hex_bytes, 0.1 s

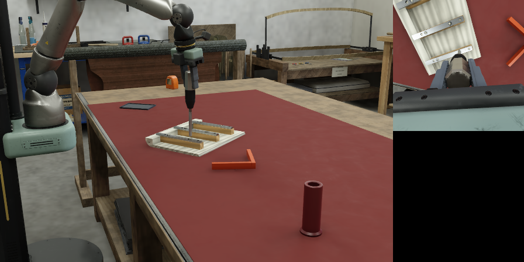R -23 272 1512, 11 99 10, 66 0 -75, 33. Base. Camera 496, 0 28 96, 100 2 0

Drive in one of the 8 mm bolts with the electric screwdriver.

7F17FE80B800800800FFF800800800
